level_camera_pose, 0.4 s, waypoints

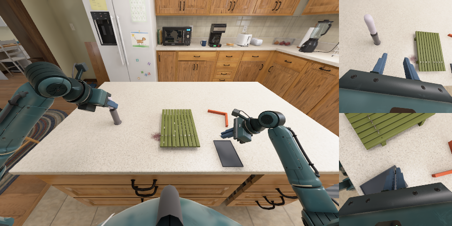R 275 446 375, -43 83 35, 35 -21 91, 6. L -246 262 376, 11 76 64, 98 0 -17, 45. Base. Head 0 39. Camera 523, 0 63 78, 100 0 0
R569611344457583535535479591006 L439565344511576564598500483045 B500500500 E500500

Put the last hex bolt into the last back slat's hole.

R562607344464587534494461592003 E499500
